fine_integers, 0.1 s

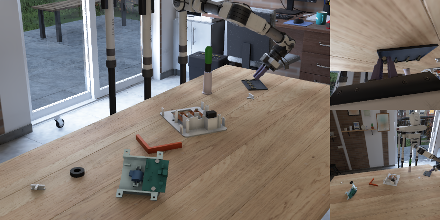R 605 127 29, -45 -46 -76, 77 -64 -7, 13. Base. Camera 1671 -1985 779, -57 73 -37, 79 62 0
60508,12697,2855,24711,12010,-9454,1342,0,0,0

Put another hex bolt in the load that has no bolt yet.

60540,12727,5818,24717,12003,-9432,44,1,-17,0
